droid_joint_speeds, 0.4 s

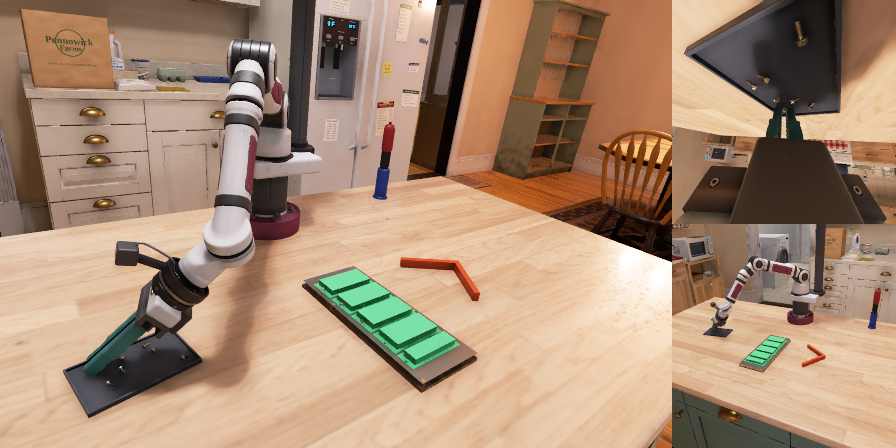R joints 33 64 79 -83 55 -66, 344 -422 17, -22 -68 -70, 95 -31 0, 6. Camera 863 -447 431, -73 56 -39, 58 81 9

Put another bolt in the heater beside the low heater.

[-0.14, 0.06, -0.21, 0.15, 0.17, -0.19, 1.00]
